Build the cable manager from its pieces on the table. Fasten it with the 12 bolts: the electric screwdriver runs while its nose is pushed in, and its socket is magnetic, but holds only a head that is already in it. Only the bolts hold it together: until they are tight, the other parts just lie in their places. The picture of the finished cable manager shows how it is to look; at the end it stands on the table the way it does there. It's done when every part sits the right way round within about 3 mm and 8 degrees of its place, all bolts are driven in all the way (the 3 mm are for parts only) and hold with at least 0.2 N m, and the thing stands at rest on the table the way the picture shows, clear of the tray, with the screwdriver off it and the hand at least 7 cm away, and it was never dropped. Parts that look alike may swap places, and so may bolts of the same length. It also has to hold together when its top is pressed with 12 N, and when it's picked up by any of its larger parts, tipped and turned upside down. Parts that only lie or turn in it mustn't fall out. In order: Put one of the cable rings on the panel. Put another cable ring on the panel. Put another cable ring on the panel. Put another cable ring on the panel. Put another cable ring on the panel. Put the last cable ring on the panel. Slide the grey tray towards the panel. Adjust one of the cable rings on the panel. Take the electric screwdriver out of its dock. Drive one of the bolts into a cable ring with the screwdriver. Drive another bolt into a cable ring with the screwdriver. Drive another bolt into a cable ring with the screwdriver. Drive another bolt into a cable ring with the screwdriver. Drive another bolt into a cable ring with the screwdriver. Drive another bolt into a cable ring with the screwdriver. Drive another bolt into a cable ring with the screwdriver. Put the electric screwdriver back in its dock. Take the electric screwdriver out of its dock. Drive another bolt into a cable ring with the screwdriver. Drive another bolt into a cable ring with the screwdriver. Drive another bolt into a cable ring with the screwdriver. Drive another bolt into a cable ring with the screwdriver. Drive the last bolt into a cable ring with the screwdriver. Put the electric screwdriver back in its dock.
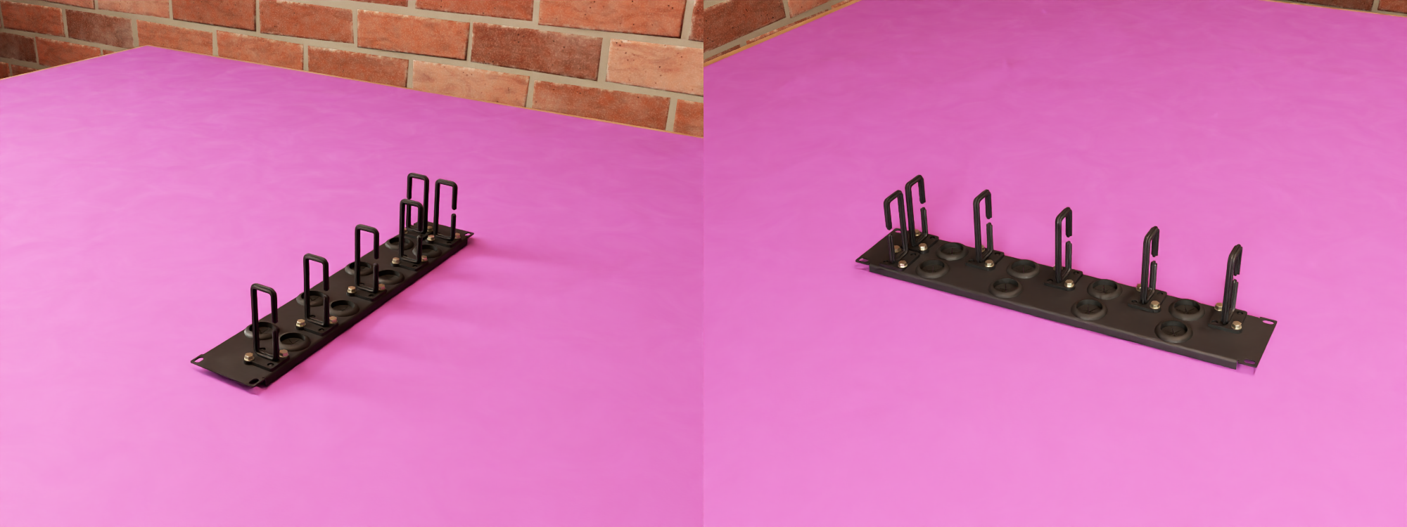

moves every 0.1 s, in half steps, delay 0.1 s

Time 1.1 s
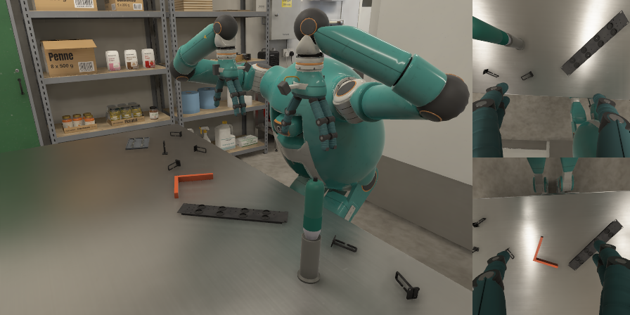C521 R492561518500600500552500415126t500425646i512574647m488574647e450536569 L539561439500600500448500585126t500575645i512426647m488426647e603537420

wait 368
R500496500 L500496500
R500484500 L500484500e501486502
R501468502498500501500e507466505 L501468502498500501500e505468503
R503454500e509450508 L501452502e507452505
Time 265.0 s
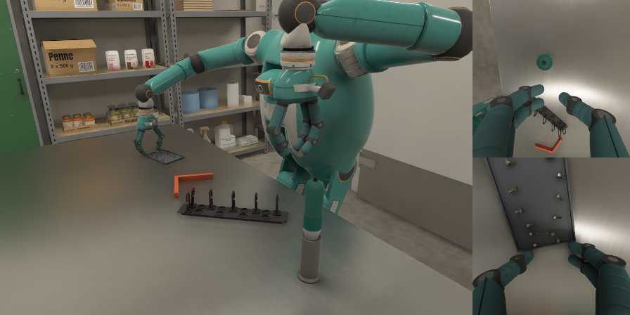C521 R407621590499600500423500436053t500464645i512534646m488534647e457539641 L526556403500600500414500448022t500520645i512481647m488482646e599507417

hold
hold
Ri500499500
hold
hold
hold
hold
hold
hold
Ri500499501
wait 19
Rt500500499
hold
Ri500500499
Ri500500499
Ri500500499
Rt500499501i500499501
Ri500499501
hold
hold
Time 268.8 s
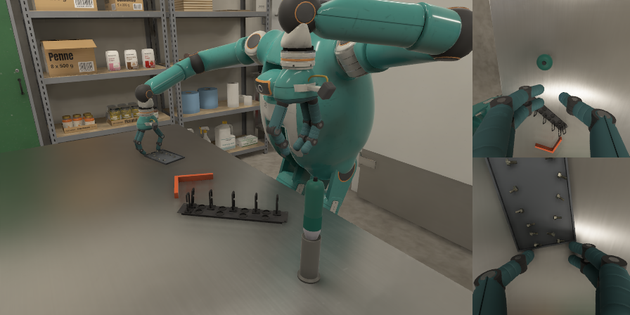C521 R407621590500600500423500436053t500465645i512535646m488534647e457539641 L526556403500600500414500448022t500520645i512481647m488482646e599507417

Ri500499501
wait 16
Ri500500501
hold
hold
hold
hold
hold
hold
Ri500501500
hold
hold
hold
hold
hold
hold
hold
hold
hold
hold
Rt500498500i500500501
hold
hold
hold
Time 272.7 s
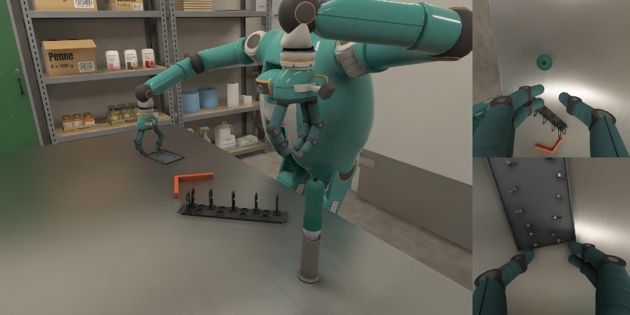C521 R407621590499600500423500436053t500464645i512534647m488534647e457539641 L526556403500600500414500448022t500520645i512481647m488482646e599507417

hold
hold
hold
hold
hold
Ri500501500
hold
Rt500499500
hold
hold
hold
hold
hold
hold
Ri500500501
Rt500498501
hold
hold
hold
hold
Rt500499500
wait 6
Rt500499499
R506506498
R504504499
R500498503t500499500
R495488504t500500501
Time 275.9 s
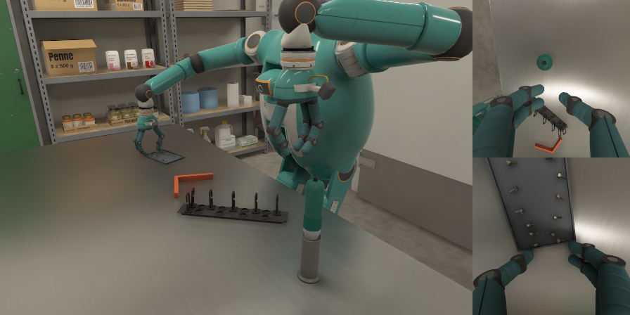C521 R407621590500600500423500436053t500464645i512535647m488534647e457539641 L527556403500600500414500448022t500520645i512481647m488482646e599507417

R493474504i500499500
R497462500500502500500t500505500i500494499m500495500
R510460490499508498500t500505500
R525462474497514497500t500512500i500488500m500488500
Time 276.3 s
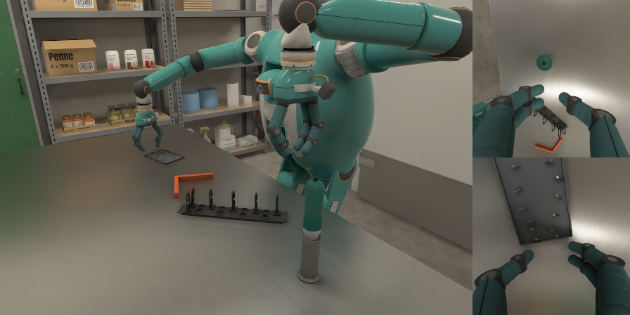C521 R407615590500600500423500437050t500466646i512532647m488533647e457536642 L527555403500600500414500448022t500520645i512481647m488482646e600507417

R538466458496522495500t500506500i500496500m500496500
R548472445496528495500t500508498i500494499m500494499
R553478438498530494500t500517494i500486496m500486496
R552480431498530494500t500526489i500479493m500479493
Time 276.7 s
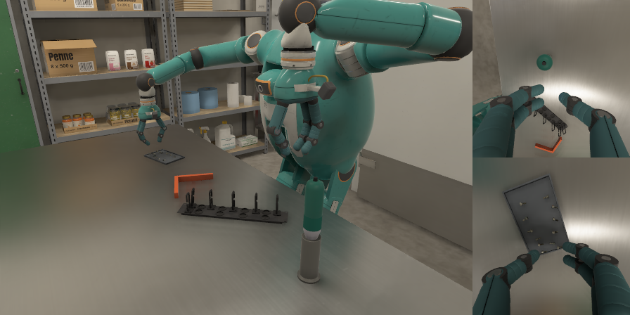C521 R415608581503600497413501451032t500475645i512524646m488525646e456535641 L527556403500600500414500448022t500520645i512481647m488482646e599507417

R547480422499528496500t500525489i500479493m500479493
R541482414500528497500t500515494i500486496m500486496
R541484409502528496500t500484509i500511506m500511506e474516444
R543484410502528496500t500483509
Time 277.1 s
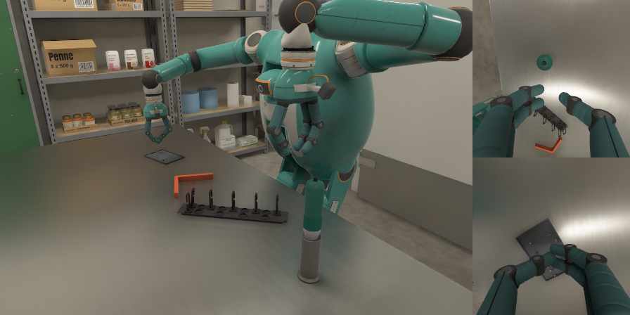C521 R425604563505600496405503470000t500498636i512506641m488506641e452538632 L527556403500600500414500448022t500520645i512481647m488482646e599507417

R544484412500526497500t500483508
R545486416502526499500m500505501
R542486419503526500500m500502500
R539486416503526500500i500501500
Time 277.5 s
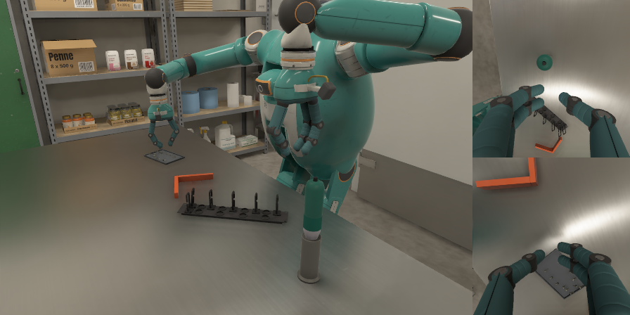C521 R434601547506600497401505487020t500481645i512518647m488518647e449541622 L526556403500600500414500448022t500520645i512481647m488482646e599507417

R541484412503524500500
R541486412501526502500
R541488412503526503500
R540492413503526503500
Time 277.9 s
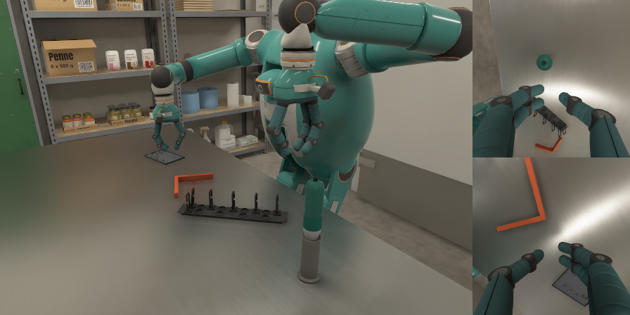C521 R444597526504600498400504509022t500480646i512519647m488519647e446545599 L526556403500600500414500448022t500520645i512481647m488482646e599507417

R541490414504528505500
R541488417502530506500e509496410
R539488416501530507500
R537492413500532510500
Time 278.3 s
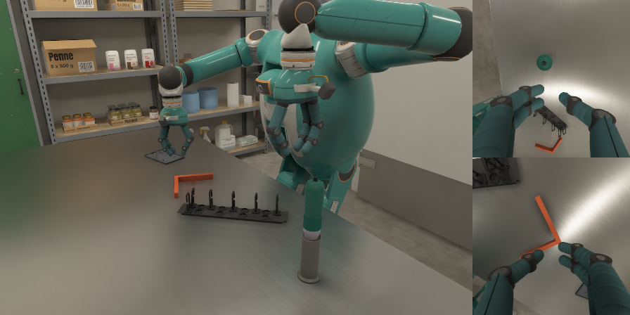C521 R452595508500600500404500529022t500480646i512519647m488519647e448545580 L526556403500600500414500448022t500520645i512481647m488482646e599507417

R537496410500534510500
R539498409499538511500
R541502409497542515500
R542508413496542517500
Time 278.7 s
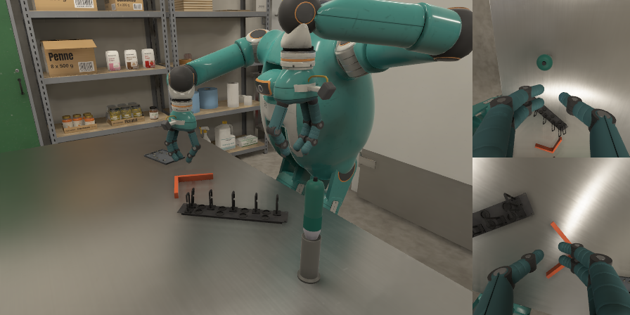C521 R459594491493600501414494551022t500480646i512519647m488519647e453545564 L526556403500600500414500448022t500520645i512481647m488482646e599507417

R536512421494540518500
R529512437494534515500e543492439
R520510458495526512500
R509508477495516507500
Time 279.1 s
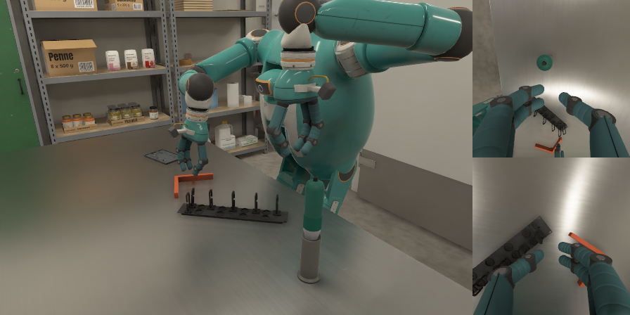C521 R467596474482598502434486573022t500480646i512519647m488519647e464544546 L527556403500600500414500448022t500520645i512481647m488482646e599507417

R505504491497506503500
hold
R500500500
hold
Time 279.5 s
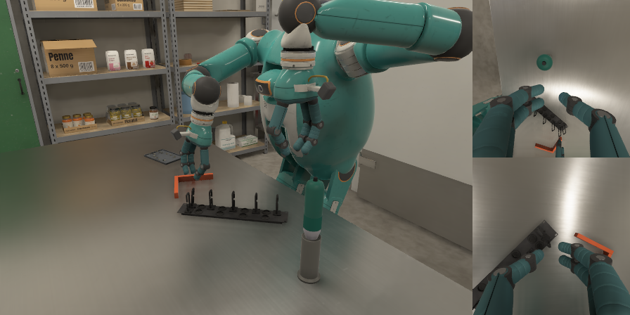C521 R468597471479598502439485578022t500480646i512519647m488519647e467544544 L526556403500600500414500448022t500520645i512481647m488482646e599507417

hold
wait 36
R500504500
R500512500
R503526500500500503500
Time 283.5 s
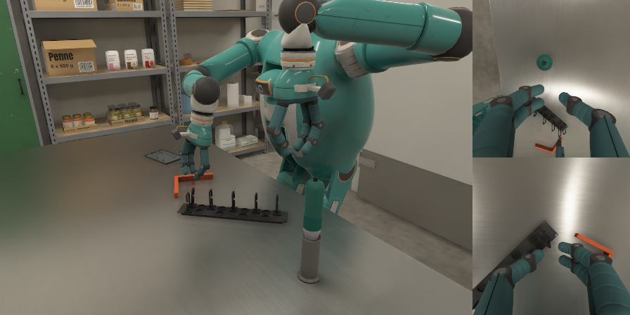C521 R468597471479598502439486578022t500480646i512519647m488519647e467544544 L526556403500600500414500448022t500520645i512481647m488482646e599507417

R503540500
R503544500
R500540500498500501500
R500530500
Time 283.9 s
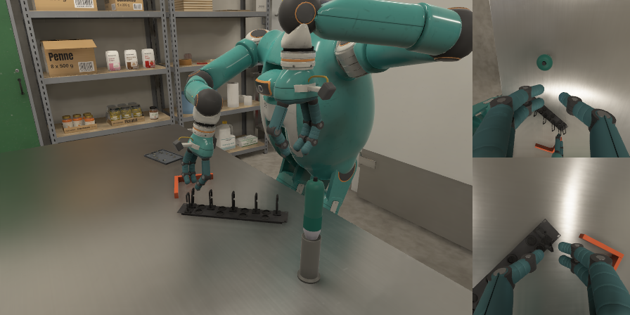C521 R468606471477597501440485578022t500480646i512519647m488519647e469549544 L526556403500600500414500448022t500520645i512481647m488482646e599507417

R500522500
R500512500
hold
R502502499
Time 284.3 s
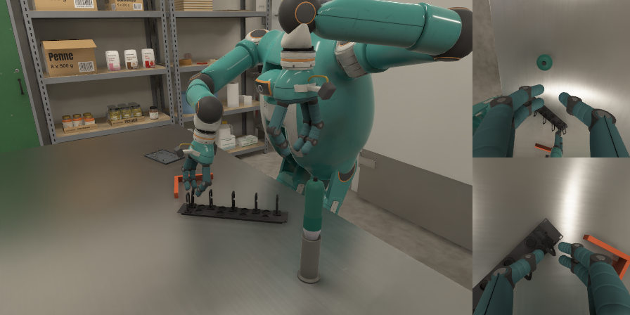C521 R468609471477597501440485578022t500480646i512519647m488519647e469550544 L526556403500600500414500448022t500520645i512481647m488482646e599507417

Rt500505500i500495500m500496500
R500500500m500495500
Rt500506500i500495500m500495500
Rt500502499i500498499m500498499
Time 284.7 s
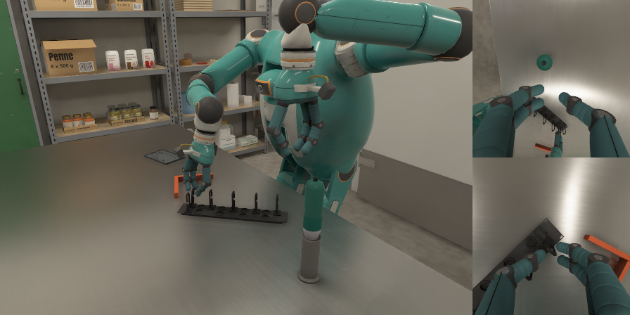C521 R469610471477597501440485578014t500484646i512515647m488516647e470550544 L527556403500600500414500448022t500520645i512481647m488482646e599507417

Rt500505498i500496499m500496499
Rt500505498i500496499m500496499
Rt500504499m500497499
hold
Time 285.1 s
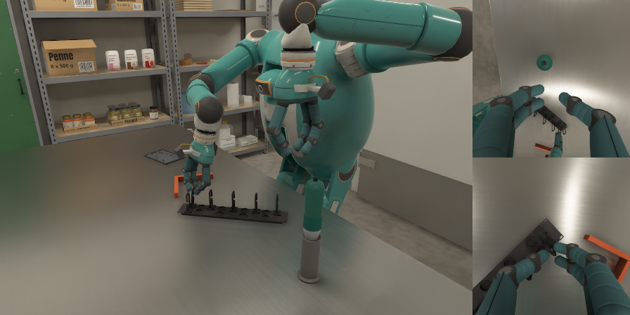C521 R469610471477597501440485578005t500489644i512511646m488512646e469550544 L526556403500600500414500448022t500520645i512481647m488482646e599507417

Rt500502500i500498500m500499500
Rm500499500
hold
Rt500501500i500498500m500498500
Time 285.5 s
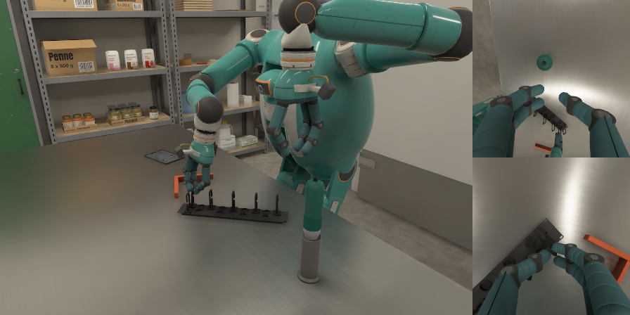C521 R469610471477597501440485578002t500491644i512509646m488510645e469550544 L526556403500600500414500448022t500520645i512481647m488482646e599507417

Rt500501500
R500498500t500502500
R500496500i500498499m500498500
R500494500
R500492500t500502499i500497499
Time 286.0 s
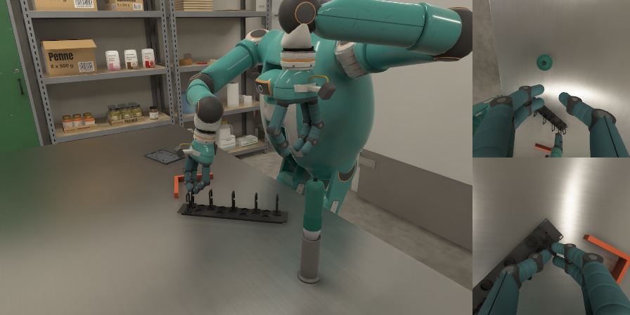C521 R469609471477597501440485578000t500492644i512508646m488508645e469550544 L526556403500600500414500448022t500520645i512481647m488482646e599507417

R499492498
R499492498m500499500
hold
R500496500
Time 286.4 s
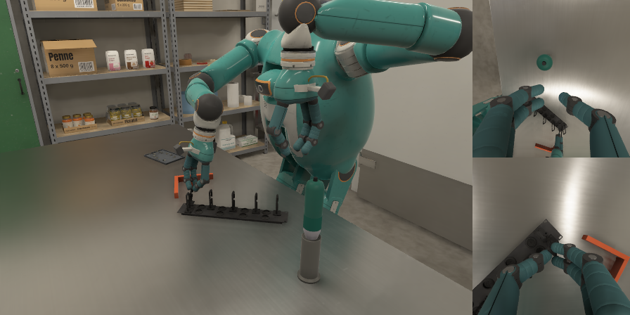C521 R468607471477597501440485578000t500493644i512508646m488507645e469549544 L526556403500600500414500448022t500520645i512481647m488482646e599507417

R500498500
hold
hold
hold
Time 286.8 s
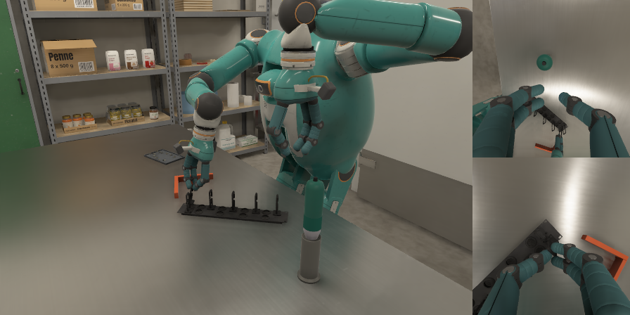C521 R468607471477597501440485578000t500493644i512508646m488507645e469549544 L526556403500600500414500448022t500520645i512481647m488482646e599507417

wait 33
R500502500500500497500
R498504501498500494500
R496506501495502488500
R493506501496502485500
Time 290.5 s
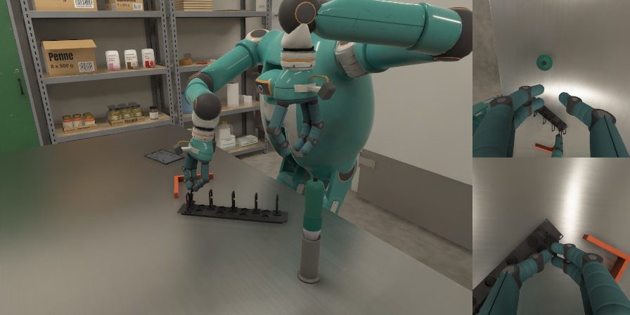C521 R468608471482598500439489579000t500493644i512508646m488507645e468550545 L527556403500600500414500448022t500520645i512481647m488482646e599507417

R494506499497502484500
R496506501497504484500
R497506503497504487500
R497504503497502490500
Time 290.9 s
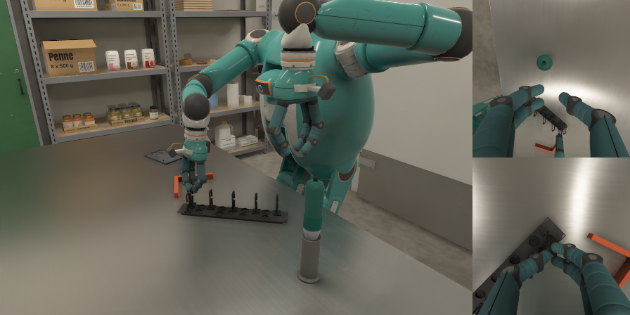C521 R468609471492600498440497580000t500493644i512508646m488507645e468551547 L527556403500600500414500448022t500520645i512481647m488482646e599507417

hold
hold
hold
hold
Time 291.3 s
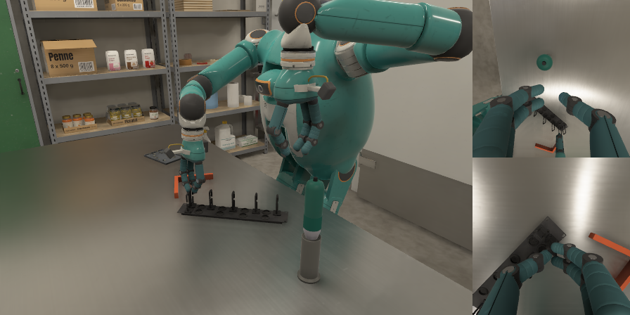C521 R467609471495600497441500580000t500493644i512508646m488507645e467552548 L526556403500600500414500448022t500520645i512481647m488482646e599507417

hold
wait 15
R498500501500500497500
R498498501499500496500
R497498500499500496500
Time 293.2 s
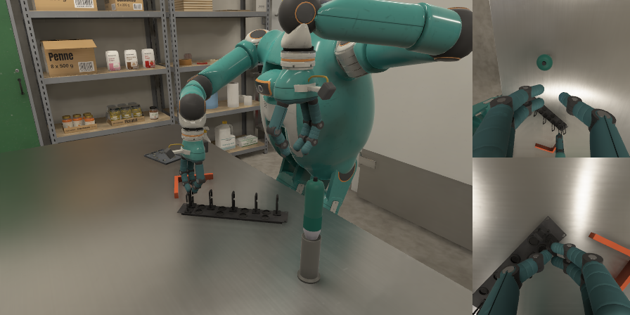C521 R467609471496600497441500580000t500493644i512508646m488507645e467552548 L527556403500600500414500448022t500520645i512481647m488482646e599507417

R500500500500500497500
R500502500
hold
R500502500
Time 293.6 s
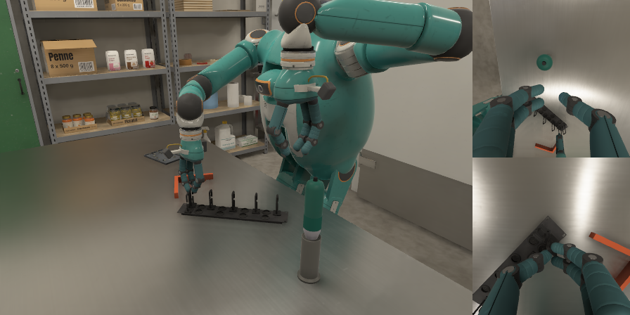C521 R467609471498600497441501581000t500493644i512508646m488507645e467552548 L526556403500600500414500448022t500520645i512481647m488482646e599507417

R502502499
Rt500502500
R500502500
hold
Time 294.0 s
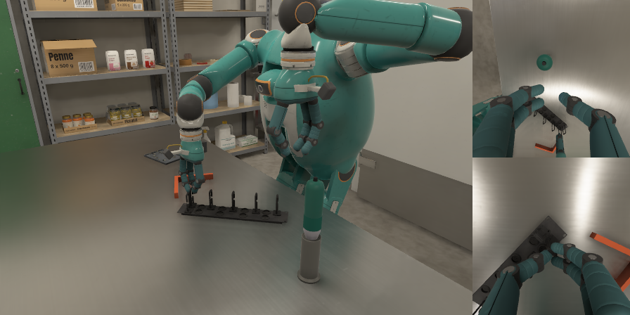C521 R467609471498600497441501580000t500493644i512508646m488507645e467552548 L527556403500600500414500448022t500520645i512481647m488482646e599507417

Rm500499500
hold
Ri500497500
hold
Rt500502499i500497499
Rm500499500
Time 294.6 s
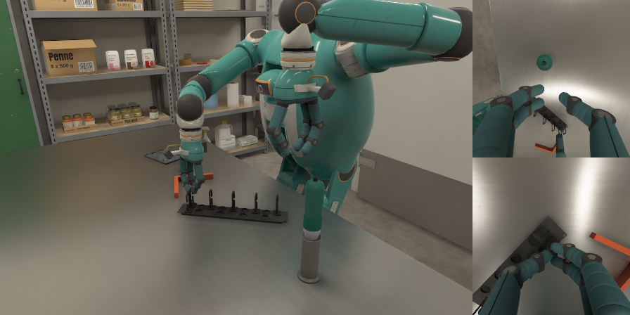C521 R467610471498600497441501580000t500494644i512507646m488506645e467552548 L527556403500600500414500448022t500520645i512481647m488482646e599507417

Ri500497499
hold
hold
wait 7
R499498498
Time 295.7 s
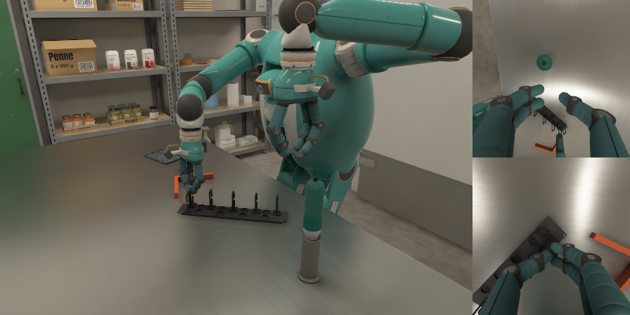C521 R467610471498600497441501580000t500494644i512507646m488506645e467552548 L526556403500600500414500448022t500520645i512481647m488482646e599507417

R499498498500502500500
R499496498500504500500
R500494500
R500496500500502500500
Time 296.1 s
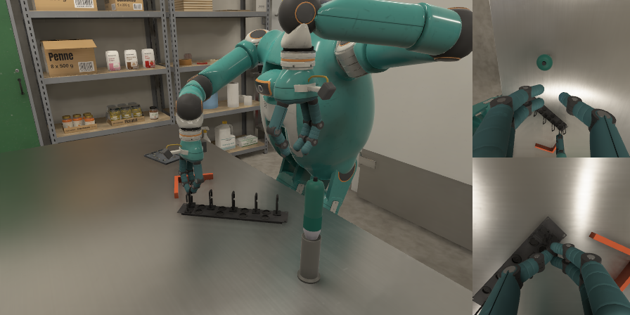C521 R467609471498600497442501582000t500494644i512507646m488506645e467552548 L526556403500600500414500448022t500520645i512481647m488482646e599507417

hold
hold
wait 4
Rt500502500
hold
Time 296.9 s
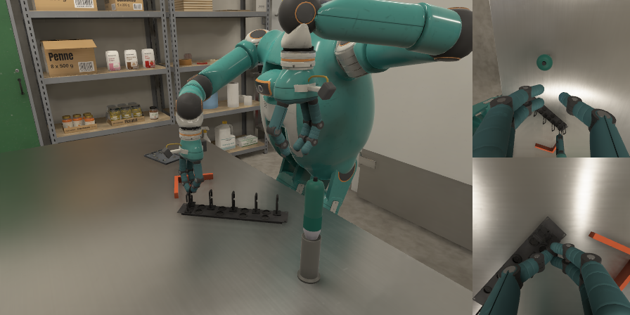C521 R467609471498600497443501582000t500494644i512507646m488506645e467552548 L526556403500600500414500448022t500520645i512481647m488482646e599507417

hold
Ri500496498
Rm500499499
Rt500503499
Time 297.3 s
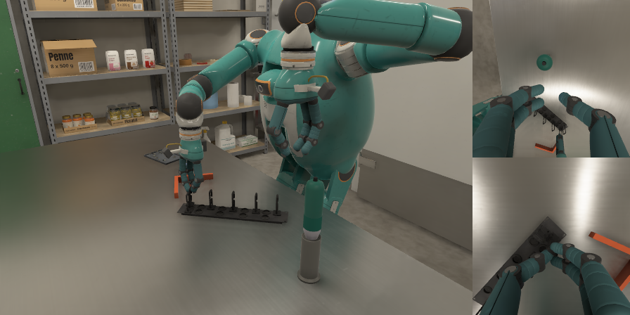C521 R467609471498600497443501582000t500494645i512507646m488506646e467552548 L526556403500600500414500448022t500520645i512481647m488482646e599507417

Ri500496499m500499500
hold
hold
hold
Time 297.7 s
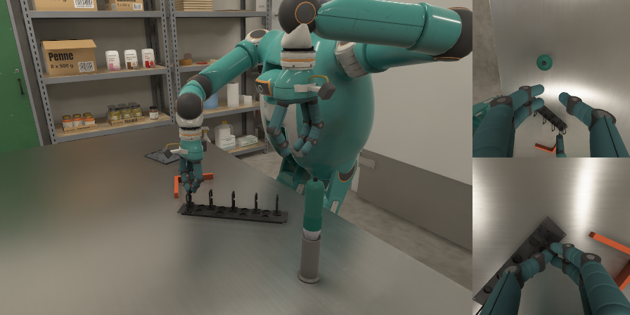C521 R467609471498600497443501582000t500494645i512507647m488505646e467552548 L526556403500600500414500448022t500520645i512481647m488482646e599507417

Rm500498499
hold
R500500500499500498500
R500500500499502496500e496494501
R500500500498504494500
R499498498498506491500
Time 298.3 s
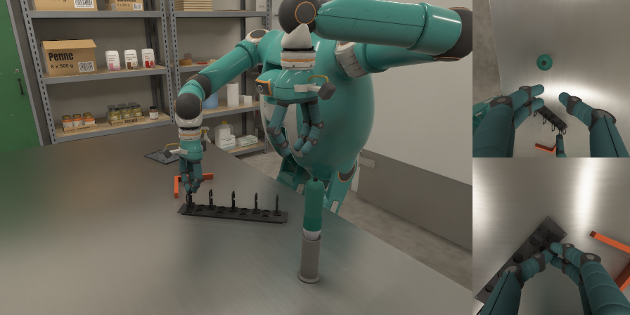C521 R467609471500600496444503583000t500494645i512506647m488505645e466551548 L526556403500600500414500448022t500520645i512481647m488482646e599507417

R500500500497506490500m500499500
R500500500498504491500
R500500500498504494500
hold
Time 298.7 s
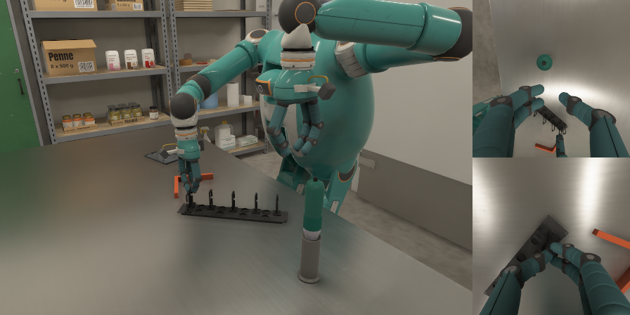C521 R467609471506600495447508584000t500494645i512506647m488505646e466552549 L526556403500600500414500448022t500520645i512481647m488482646e599507417

hold
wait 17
R500500500502502499500
R500500500503504497500
R500500500502506496500
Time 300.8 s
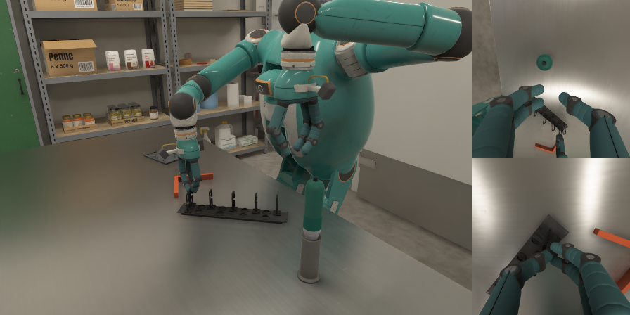C521 R467609471507600494448508585000t500494645i512506647m488505646e466552549 L526556403500600500414500448022t500520645i512481647m488482646e599507417

hold
R500502503500502500500
R500502503
R501504502
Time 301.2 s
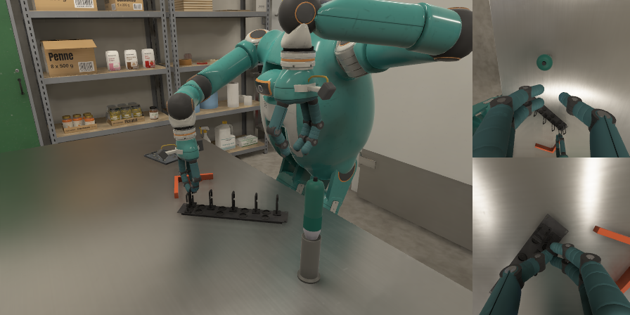C521 R467609471508600495451509587000t500494645i512506647m488505646e466552549 L526556403500600500414500448022t500520645i512481647m488482646e599507417

R500504500
hold
hold
hold
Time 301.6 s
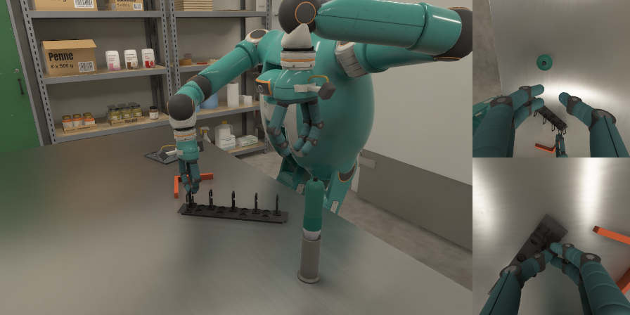C521 R467609471508600495451508587000t500494645i512506647m488505646e466552549 L527556403500600500414500448022t500520645i512481647m488482646e599507417

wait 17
R500498500
hold
R499496498
hold
